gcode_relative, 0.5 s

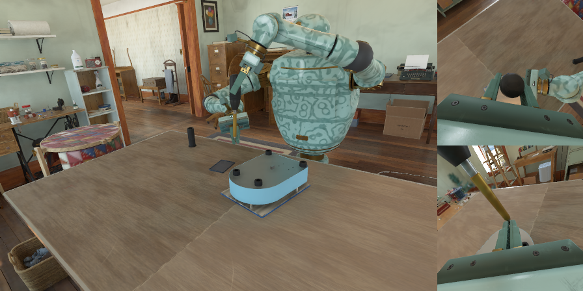R 624 -60 220, 73 57 -37, 56 -82 -16, 3. L 623 -54 398, 34 -42 -84, -82 -57 -5, 37. Base. Camera 1301 439 535, -71 -61 -37, -63 78 -8

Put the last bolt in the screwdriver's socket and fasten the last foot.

T1 G91 G1 X0.1 Y-0.4 Z-0.1 A-0.4 B-0.3 C0.0 S0.0
T2 G91 G1 X2.5 Y-2.6 Z-2.8 A0.0 B-0.1 C0.1 S27.1
